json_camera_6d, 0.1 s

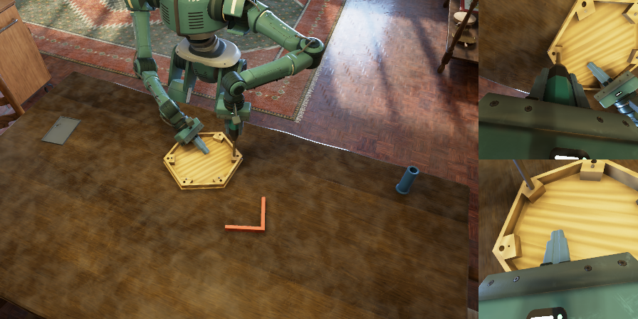R -132 -35 1449, 62 74 26, -53 65 -55, 0. L -18 -104 1317, -1 63 78, -99 -11 8, 34. Base. Camera 1111, 0 -64 -77
{"right": {"position": [-0.132, -0.035, 1.449], "rotation": [0.570, -0.200, -0.797, -0.535, 0.645, -0.545], "gripper": 0.000}, "left": {"position": [-0.018, -0.104, 1.317], "rotation": [-0.133, 0.769, -0.625, -0.991, -0.108, 0.078], "gripper": 0.034}, "base": [0.000, 0.000, 0.000]}

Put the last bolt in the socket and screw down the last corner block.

{"right": {"position": [-0.133, -0.032, 1.453], "rotation": [0.576, -0.190, -0.795, -0.534, 0.648, -0.542], "gripper": 0.000}, "left": {"position": [-0.018, -0.099, 1.321], "rotation": [-0.135, 0.768, -0.626, -0.991, -0.107, 0.081], "gripper": 0.000}, "base": [0.000, 0.000, 0.000]}
